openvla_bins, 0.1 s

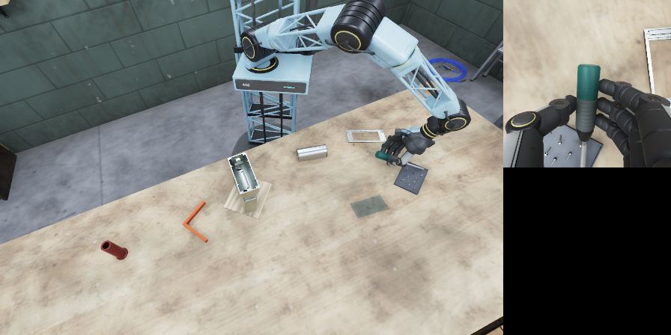R 602 -45 1059, -28 48 83, 20 -82 53, 25, tips 0 -26 175, 30 24 178, 0 23 178, -30 22 178. Base. Camera 970, -10 -56 -82

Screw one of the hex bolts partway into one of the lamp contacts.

129 126 129 129 130 132 18 128 128 128 128 128 128 128 128 128 128 128 128 128 128 128
